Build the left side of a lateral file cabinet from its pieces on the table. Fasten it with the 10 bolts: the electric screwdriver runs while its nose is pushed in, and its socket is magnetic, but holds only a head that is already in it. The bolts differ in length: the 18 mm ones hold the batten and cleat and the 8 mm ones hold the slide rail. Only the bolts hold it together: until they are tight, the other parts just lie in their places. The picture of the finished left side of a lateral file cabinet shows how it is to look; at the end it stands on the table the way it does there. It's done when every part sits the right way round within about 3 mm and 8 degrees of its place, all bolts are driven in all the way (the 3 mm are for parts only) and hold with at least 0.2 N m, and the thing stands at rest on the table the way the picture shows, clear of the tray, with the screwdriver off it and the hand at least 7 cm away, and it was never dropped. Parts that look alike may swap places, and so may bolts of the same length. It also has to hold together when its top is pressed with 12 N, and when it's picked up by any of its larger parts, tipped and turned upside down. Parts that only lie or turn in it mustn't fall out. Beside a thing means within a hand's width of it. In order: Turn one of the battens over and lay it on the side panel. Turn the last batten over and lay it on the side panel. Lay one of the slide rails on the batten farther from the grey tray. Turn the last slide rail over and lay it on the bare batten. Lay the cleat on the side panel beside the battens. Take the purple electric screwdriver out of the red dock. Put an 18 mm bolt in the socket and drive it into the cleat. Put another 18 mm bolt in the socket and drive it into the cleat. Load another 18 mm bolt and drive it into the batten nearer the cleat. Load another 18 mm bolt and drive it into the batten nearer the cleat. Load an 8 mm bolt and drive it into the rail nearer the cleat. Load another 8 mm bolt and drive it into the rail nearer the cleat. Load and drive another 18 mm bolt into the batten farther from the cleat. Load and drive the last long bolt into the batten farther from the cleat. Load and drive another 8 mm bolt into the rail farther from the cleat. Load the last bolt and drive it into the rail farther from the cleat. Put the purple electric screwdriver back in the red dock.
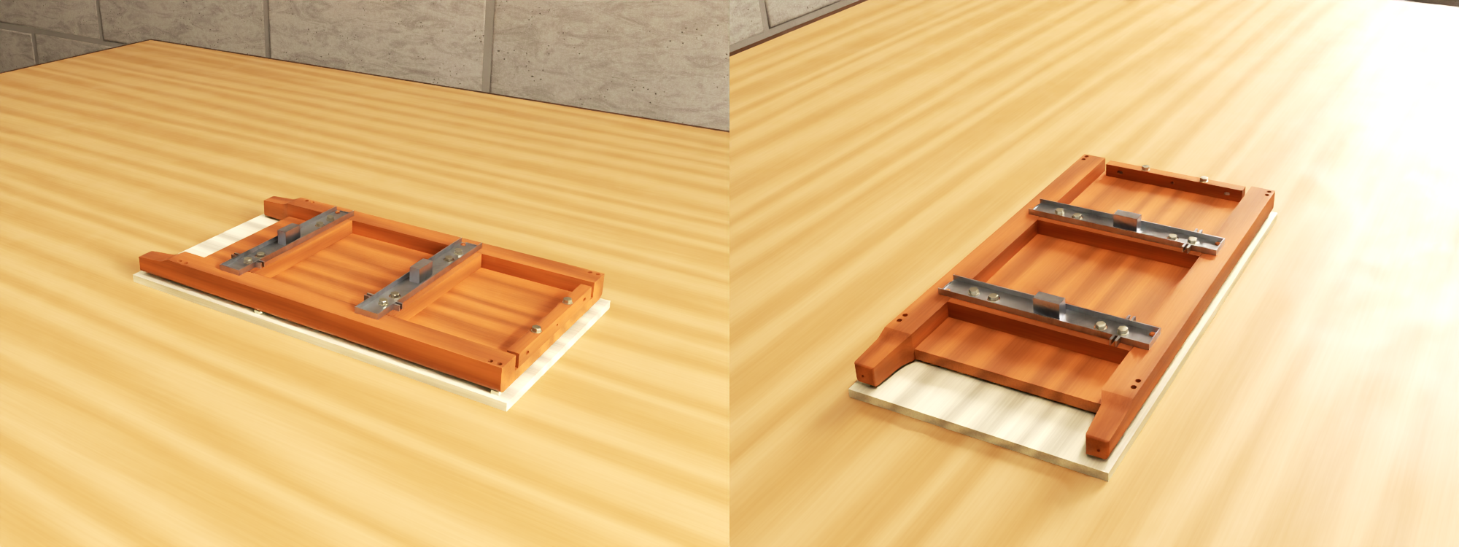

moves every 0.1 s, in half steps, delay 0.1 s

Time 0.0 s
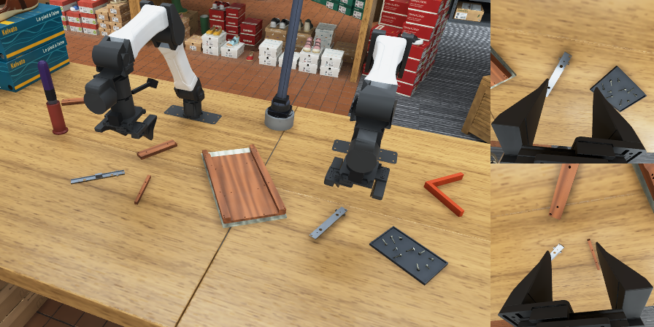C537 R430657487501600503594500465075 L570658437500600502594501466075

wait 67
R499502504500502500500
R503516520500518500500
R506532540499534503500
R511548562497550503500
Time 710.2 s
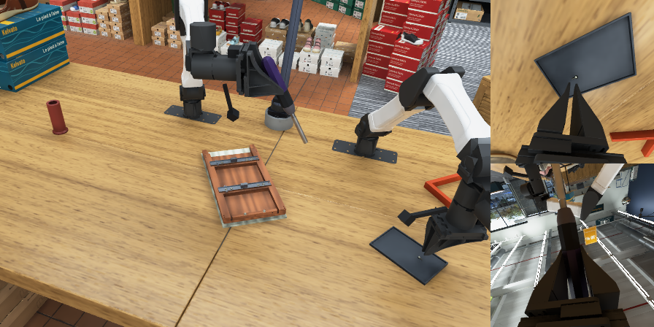C537 R525600459598492480519495598027 L607675403500600500494500600008

L498516501503574501500
L497512499502566499500
L497508499500556500500
L497506499500542500500
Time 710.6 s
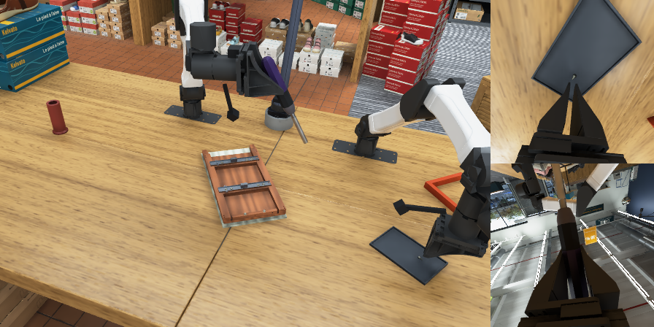C537 R525600459598492480519495598027 L607677403500600501542499591008

L500508500502530499500
L500508500502516499500
hold
hold
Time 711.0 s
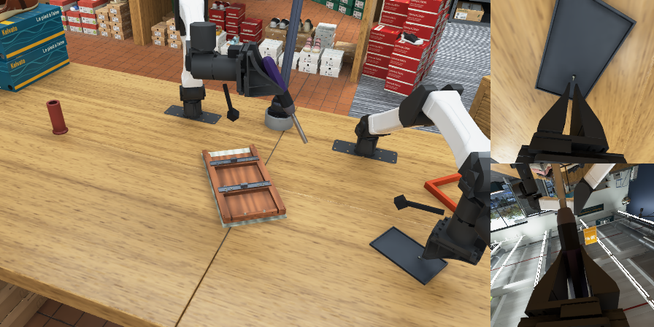C537 R525600459598492480519495598027 L607678403500600501560499580008

L499506503
L499506503502502499500
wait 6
L499508503
L498512505
L498518505
L499518504
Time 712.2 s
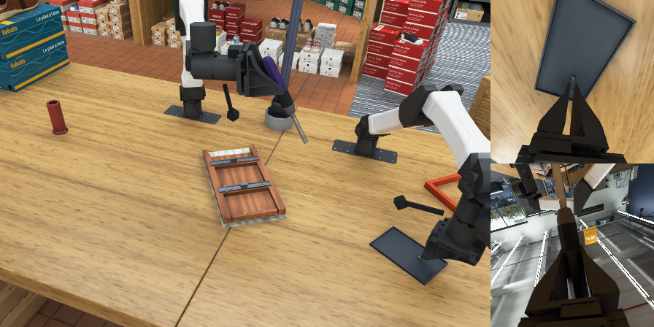C537 R525601459598492480519495598027 L606679403500600501561499580008

L500512500
L497512499
L499508498
hold
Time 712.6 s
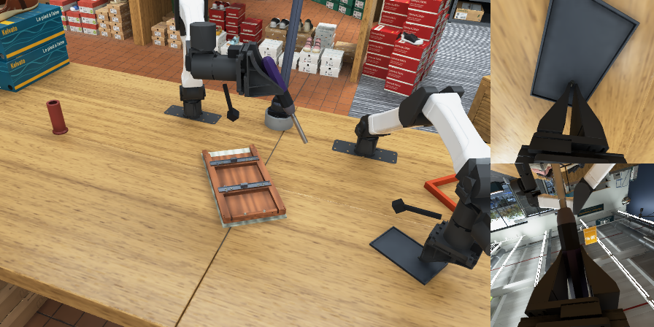C537 R525601459598492480519495598027 L606681404500600502561499579008

hold
L499508498
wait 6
L499510498
L500512500500502500492
hold
hold
hold
hold
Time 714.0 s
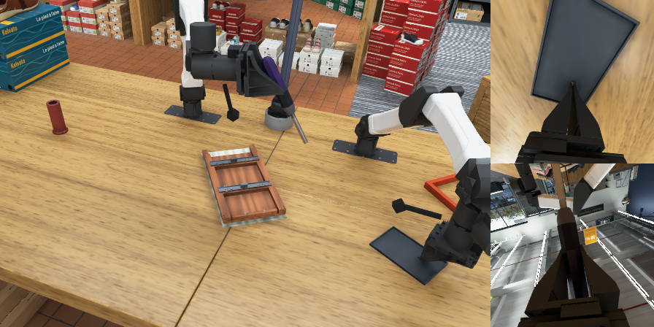C537 R525601459598492480519495598027 L606681404500600502561499579001

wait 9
L500508500
L500486500
L492462503501498502500
L462450505498494513500
L426452512497486527500
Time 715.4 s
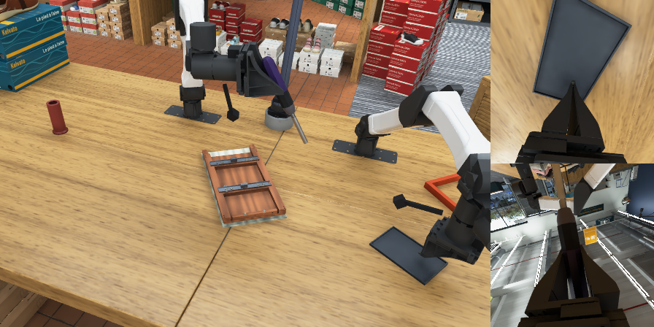C537 R525601459598492480519495598027 L605677405498600503560499580001

L400454519498482535500
L391456528501480538500
L393458538503480539500
L398460547507480538500
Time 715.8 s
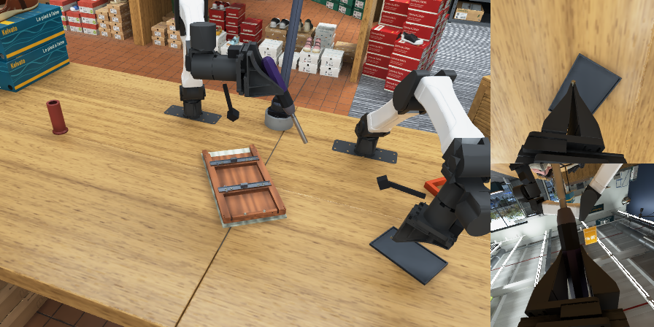C537 R525601459598492480519495598027 L586670409474597501549512587001

L401462555510482539500
L403462560512482540500
L408458569517482541500
L414454573519484540500
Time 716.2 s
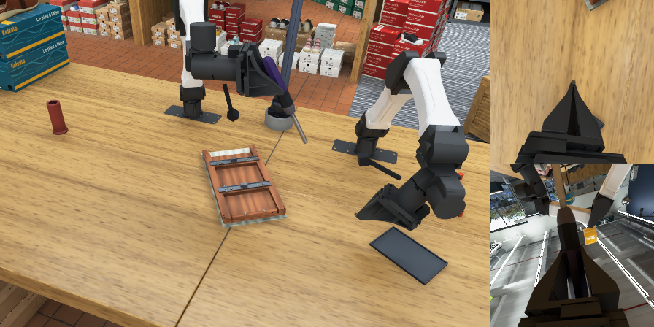C537 R525601459598492480519495598027 L566663420449586504533516593001

L422454579520484539500
L430456583523486541500
L439458585527488539500
L447460585528490537500
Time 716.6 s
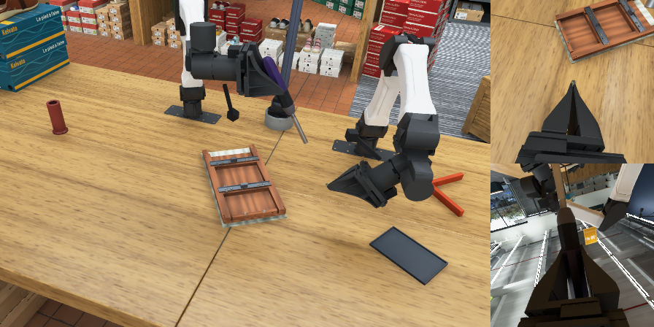C537 R525601459598492480519495598027 L551654436427568510520508598001

L458464579526492531500
L469468568522494526500
L476468547514496516500
L480466528507498508500
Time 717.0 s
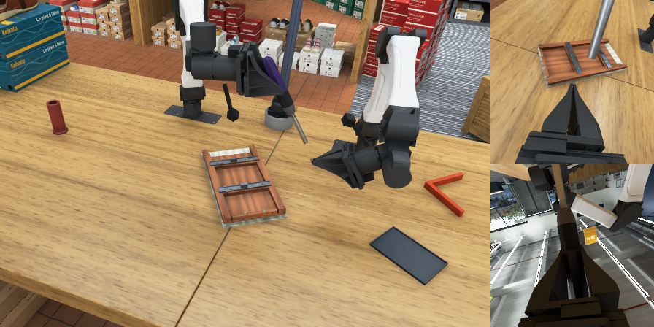C537 R525601459598492480519495598027 L544648451415550516515494599001

L481466513
L486470507499500503500
L490480501
hold
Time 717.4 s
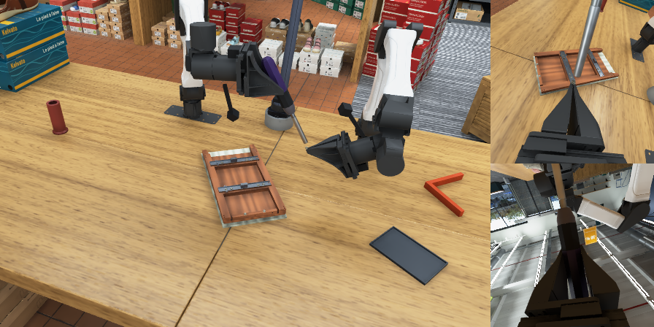C537 R525601459598492480519495598027 L541642454414548516514492599001

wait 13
L499492498
L500488500
L499484503
L501484502
